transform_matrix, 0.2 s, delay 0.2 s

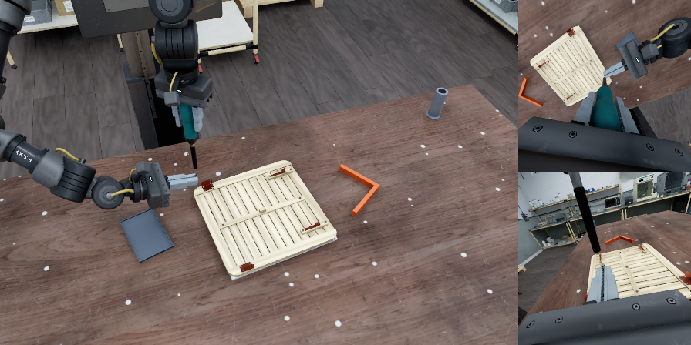R 431 -2 156, -8 97 -22, 100 9 1, 2. L 429 11 343, 0 0 -100, -62 -78 0, 34. Base. Camera 1189 -86 1007, -63 22 -74, 32 95 1
right matrix: -0.025 0.996 -0.083 0.431 0.223 0.087 0.971 -0.002 0.974 0.006 -0.225 0.156; gripper: 0.002
left matrix: 0.782 -0.623 -0.003 0.429 -0.623 -0.782 -0.001 0.011 -0.002 0.002 -1.000 0.343; gripper: 0.034
base: 0.000 0.000 0.000

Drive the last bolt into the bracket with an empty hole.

right matrix: -0.025 0.996 -0.083 0.431 0.224 0.087 0.971 -0.001 0.974 0.006 -0.225 0.156; gripper: 0.003
left matrix: 0.784 -0.620 -0.004 0.428 -0.620 -0.784 -0.002 0.011 -0.002 0.004 -1.000 0.336; gripper: 0.000
